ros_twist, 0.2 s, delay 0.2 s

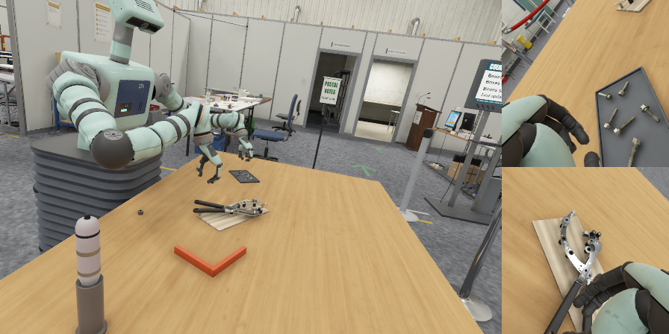R 451 -103 116, -31 8 -95, 94 -10 -32, 26, tips 13 20 105, 20 58 106, 5 58 105. L 484 341 60, -1 0 -100, -90 44 0, 4, tips 15 -27 90, 15 -52 92, 5 -36 63. Base. Camera 739 -944 449, -16 94 -30, 97 21 14

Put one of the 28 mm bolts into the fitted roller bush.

right_twist: {linear: {x: 0.010, y: 0.024, z: -0.011}, angular: {x: 0.20, y: 0.49, z: -0.47}}
right_gripper: {position: 0.004}
right_thumb: {thumb_x: 0.008, thumb_y: 0.081, thumb_z: -0.027}
right_index: {index_x: -0.005, index_y: -0.042, index_z: -0.015}
right_middle: {middle_x: 0.000, middle_y: -0.043, middle_z: -0.015}
left_twist: {linear: {x: -0.016, y: 0.006, z: -0.028}, angular: {x: -0.02, y: 0.01, z: 0.70}}
left_gripper: {position: 0.004}
left_thumb: {thumb_x: 0.000, thumb_y: 0.000, thumb_z: 0.000}
left_index: {index_x: 0.000, index_y: 0.000, index_z: 0.000}
left_middle: {middle_x: 0.000, middle_y: 0.000, middle_z: 0.000}
cmd_vel: {linear: {x: 0.000, y: 0.000}, angular: {z: 0.00}}
